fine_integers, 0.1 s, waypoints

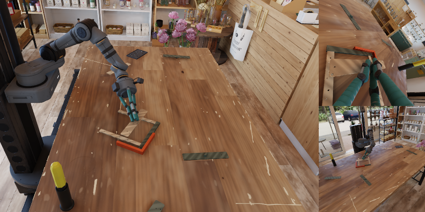R 599 -296 81, 26 -87 -42, 13 -40 91, 10. Base. Camera 593 -1160 802, 11 79 -60, 99 -9 6
59944,-29572,8053,19889,2988,1842,1011,0,0,0

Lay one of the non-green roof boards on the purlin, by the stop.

59861,-29517,5853,20054,2710,2064,840,1,-21,0
